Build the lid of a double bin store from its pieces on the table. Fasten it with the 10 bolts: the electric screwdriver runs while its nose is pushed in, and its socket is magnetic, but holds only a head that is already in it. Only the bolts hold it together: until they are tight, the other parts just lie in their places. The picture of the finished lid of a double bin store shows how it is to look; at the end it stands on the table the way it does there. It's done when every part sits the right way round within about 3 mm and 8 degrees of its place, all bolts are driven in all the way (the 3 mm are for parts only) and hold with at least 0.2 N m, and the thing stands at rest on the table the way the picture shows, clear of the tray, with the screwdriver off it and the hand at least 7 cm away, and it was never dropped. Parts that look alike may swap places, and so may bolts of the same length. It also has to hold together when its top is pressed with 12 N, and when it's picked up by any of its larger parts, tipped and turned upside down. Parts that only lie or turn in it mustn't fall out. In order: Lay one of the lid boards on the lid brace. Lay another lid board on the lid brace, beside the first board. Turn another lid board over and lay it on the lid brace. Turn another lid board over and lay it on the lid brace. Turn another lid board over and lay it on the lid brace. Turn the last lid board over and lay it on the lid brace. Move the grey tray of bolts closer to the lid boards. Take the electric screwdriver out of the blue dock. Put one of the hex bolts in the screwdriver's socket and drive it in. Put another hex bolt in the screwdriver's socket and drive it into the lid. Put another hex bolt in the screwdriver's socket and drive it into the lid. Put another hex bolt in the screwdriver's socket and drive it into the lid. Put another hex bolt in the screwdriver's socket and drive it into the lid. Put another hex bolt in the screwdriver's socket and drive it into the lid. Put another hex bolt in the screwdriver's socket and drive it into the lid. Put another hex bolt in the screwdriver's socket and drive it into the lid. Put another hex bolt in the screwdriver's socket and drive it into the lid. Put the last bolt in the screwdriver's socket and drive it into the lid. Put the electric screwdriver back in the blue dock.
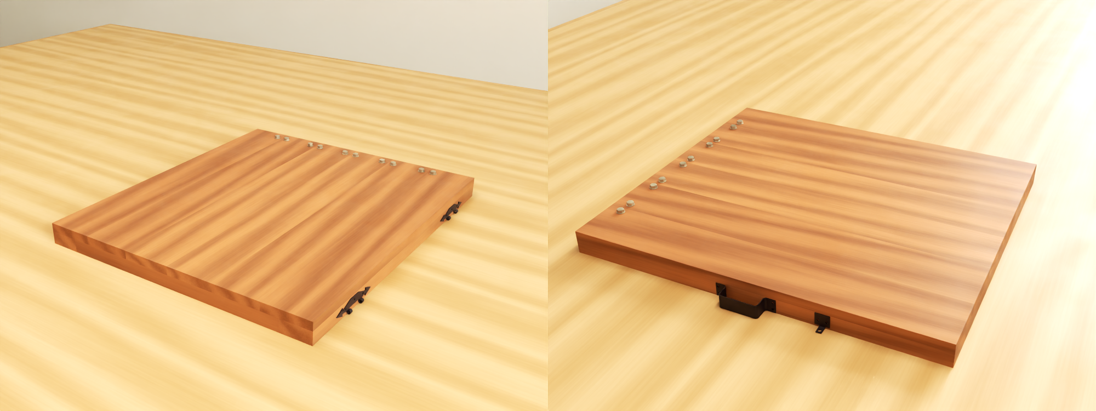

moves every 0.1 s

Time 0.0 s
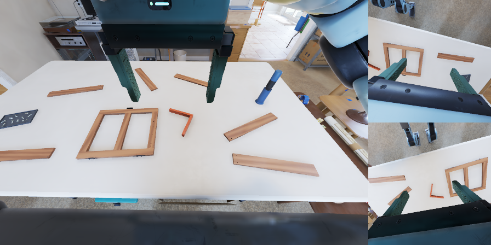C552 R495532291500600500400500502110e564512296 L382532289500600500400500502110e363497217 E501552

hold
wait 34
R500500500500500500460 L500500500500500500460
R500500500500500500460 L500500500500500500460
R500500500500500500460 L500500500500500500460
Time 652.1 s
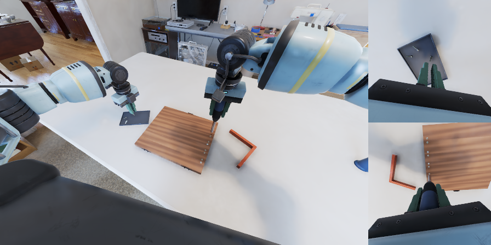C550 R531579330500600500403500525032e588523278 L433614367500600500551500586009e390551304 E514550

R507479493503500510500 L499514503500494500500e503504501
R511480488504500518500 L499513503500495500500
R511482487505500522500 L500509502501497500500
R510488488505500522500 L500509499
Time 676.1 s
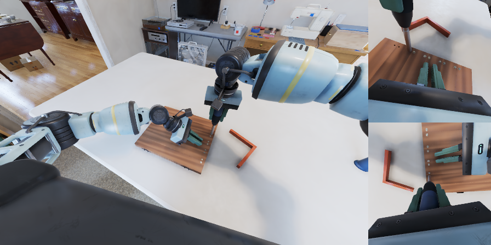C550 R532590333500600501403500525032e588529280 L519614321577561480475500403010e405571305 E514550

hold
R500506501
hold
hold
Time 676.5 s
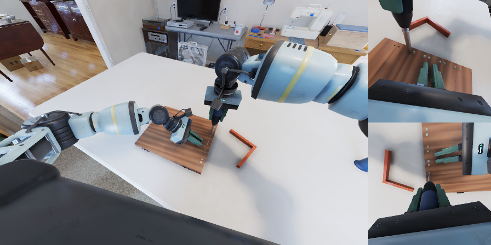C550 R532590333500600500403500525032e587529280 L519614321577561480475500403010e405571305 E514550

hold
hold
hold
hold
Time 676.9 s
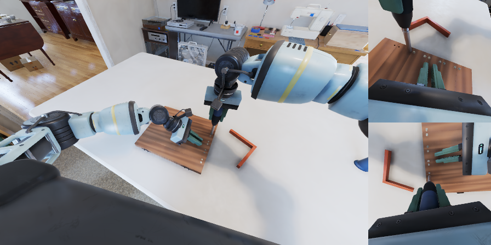C550 R532590333500600500403500525032e587529280 L519614321577561480475500403010e405571305 E514550

hold
hold
hold
hold
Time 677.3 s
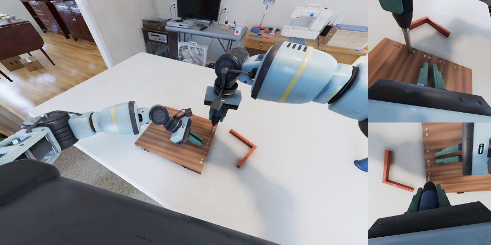C550 R532590333500600500403500525032e587529280 L519614321577561480475500403010e405571305 E514550

hold
hold
hold
hold
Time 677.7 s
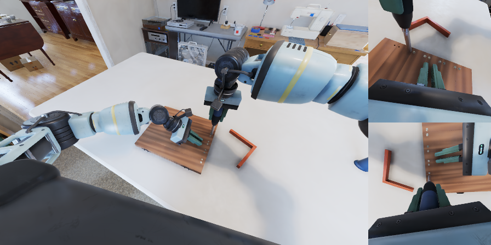C550 R532590333500600500403500525032e587529280 L519614321577561480475500403010e405571305 E514550

hold
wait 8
R500504500
R500498500
R501492499e501492499
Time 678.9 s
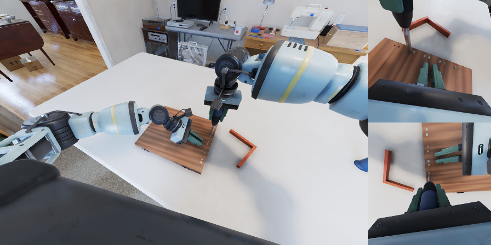C550 R532589333500600500403500525032e587529280 L519614321577561480475500403010e405571305 E514550

R501487499
R500479499 L498501499
R500482500 L493497501
R500488500 L485491504
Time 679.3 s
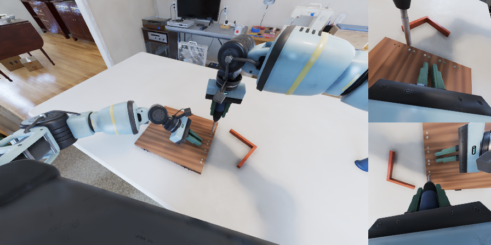C550 R532582333500600501403500525032e588524279 L517613321576562480475500403010e403570305 E514550

R500493500 L474485508499499502500e480485495
R500497500 L463484512498498504500
L456488516497496508500
L453494519495494512500
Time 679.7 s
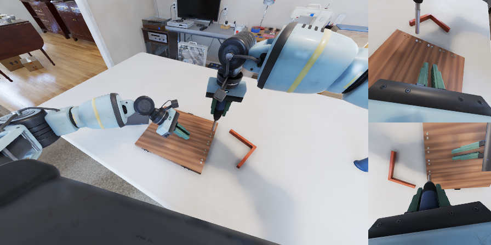C550 R532582333500600500403500525032e588524279 L502608326573566481478496402010e393564302 E514550

L451498521494491514500
L451502520494489516500e483479495
L450503520495488518500
L448502520495487519500
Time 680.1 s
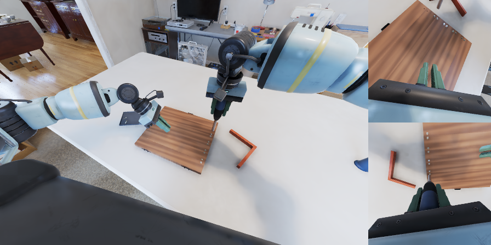C550 R532581333500600500403500525032e588524279 L480608335558580486496485401010e385555299 E514550

L447503521495486519500
L448503521496486520500
L449503520498485520500
L449502519499484519500e494487497
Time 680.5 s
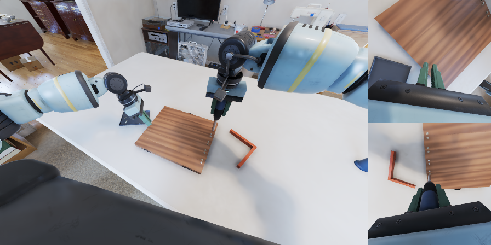C550 R532581333500600500403500525032e588524279 L457609344535593491523482404010e381550297 E514550

L449502520500484518500
L449501521501485517500
L450501520501487515500
L451500520501488513500
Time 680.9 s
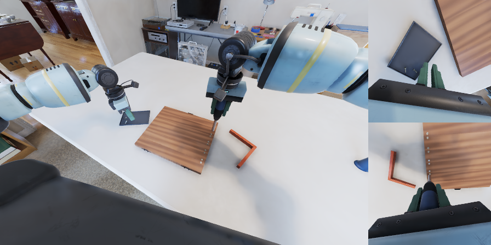C550 R532582333500600500403500525032e588524279 L435610353512599497548492413010e379547296 E514550

L457501517502490510500e497494498
L464502515502493508500
L478506509
L490511503500499502500
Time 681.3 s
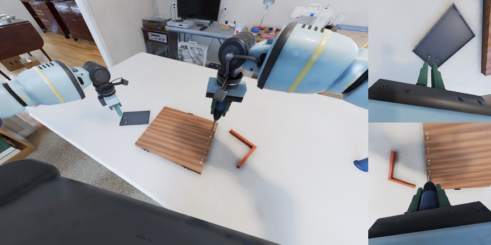C550 R532582333500600500403500525032e588524279 L419611360501600500558499418010e378546295 E514550

L497508501
hold
hold
hold
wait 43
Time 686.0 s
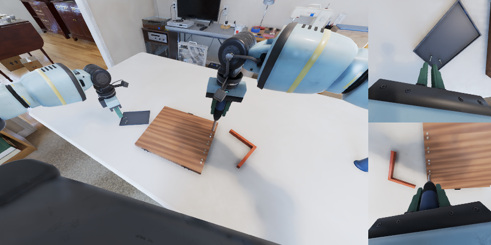C550 R532582333500600500403500525032e588524279 L419613360500600500558500419010e379546295 E514550

L501502501500500500497
L504508503
L507512504
L507512504500500500497
